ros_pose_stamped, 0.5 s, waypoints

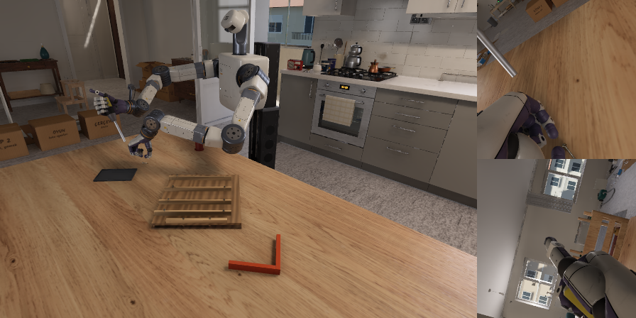R 731 87 284, 32 84 44, 95 -31 -11, 0, tips 67 94 80, 21 40 81, 5 40 80, -11 38 78, -29 45 75. L 602 180 24, -1 1 -100, -68 74 1, 3, tips 18 -34 106, 18 -60 108, 7 -44 74, -10 -40 66, -21 -39 59. Base. Camera 694 1377 564, -38 -82 -43, -91 42 1
right_pose: {position: {x: 0.7307, y: 0.0868, z: 0.2837}, orientation: {x: -0.456, y: -0.271, z: -0.667, w: 0.523}}
right_gripper: {position: 0.0000}
right_thumb: {thumb_x: 0.0666, thumb_y: 0.0942, thumb_z: 0.0798}
right_index: {index_x: 0.0211, index_y: 0.0405, index_z: 0.0812}
right_middle: {middle_x: 0.0052, middle_y: 0.0395, middle_z: 0.0796}
right_ring: {ring_x: -0.0113, ring_y: 0.0385, ring_z: 0.0777}
right_little: {little_x: -0.0287, little_y: 0.0451, little_z: 0.0755}
left_pose: {position: {x: 0.6019, y: 0.1799, z: 0.0245}, orientation: {x: 0.362, y: -0.932, z: -0.007, w: 0.001}}
left_gripper: {position: 0.0030}
left_thumb: {thumb_x: 0.0176, thumb_y: -0.0337, thumb_z: 0.1063}
left_index: {index_x: 0.0183, index_y: -0.0598, index_z: 0.1076}
left_middle: {middle_x: 0.0066, middle_y: -0.0436, middle_z: 0.0735}
left_ring: {ring_x: -0.0098, ring_y: -0.0403, ring_z: 0.0659}
left_little: {little_x: -0.0212, little_y: -0.0392, little_z: 0.0595}
base: {forward: 0.0000, left: 0.0000, turn_left: 0.000}

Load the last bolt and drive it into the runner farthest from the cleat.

right_pose: {position: {x: 0.7304, y: 0.0870, z: 0.2842}, orientation: {x: -0.458, y: -0.271, z: -0.666, w: 0.522}}
right_thumb: {thumb_x: 0.0652, thumb_y: 0.0947, thumb_z: 0.0808}
right_index: {index_x: 0.0212, index_y: 0.0399, index_z: 0.0769}
right_middle: {middle_x: 0.0046, middle_y: 0.0403, middle_z: 0.0744}
right_ring: {ring_x: -0.0110, ring_y: 0.0397, ring_z: 0.0728}
right_little: {little_x: -0.0288, little_y: 0.0452, little_z: 0.0740}
left_pose: {position: {x: 0.6019, y: 0.1785, z: 0.0242}, orientation: {x: 0.793, y: -0.610, z: -0.004, w: 0.005}}
left_gripper: {position: 0.0022}
left_thumb: {thumb_x: 0.0177, thumb_y: -0.0336, thumb_z: 0.1063}
left_index: {index_x: 0.0181, index_y: -0.0598, index_z: 0.1067}
left_middle: {middle_x: 0.0066, middle_y: -0.0435, middle_z: 0.0729}
left_ring: {ring_x: -0.0098, ring_y: -0.0404, ring_z: 0.0661}
left_little: {little_x: -0.0211, little_y: -0.0392, little_z: 0.0597}
base: {forward: -0.0001, left: 0.0002, turn_left: 0.000}
